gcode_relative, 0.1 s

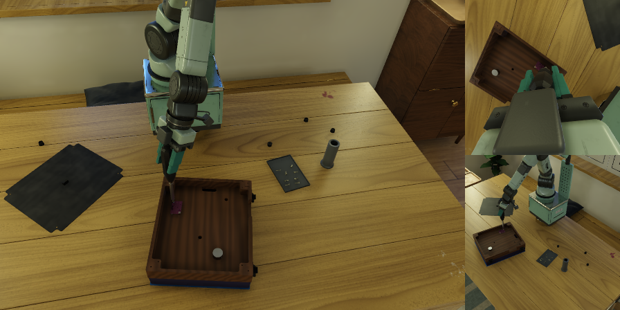R 401 -83 239, 20 -31 -93, -85 -53 -1, 38. Camera 1063 -76 973, -66 17 -73, 20 98 5

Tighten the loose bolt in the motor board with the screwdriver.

G91 G1 X0.0 Y0.0 Z-0.8 A0.0 B0.0 C0.0 S28.1
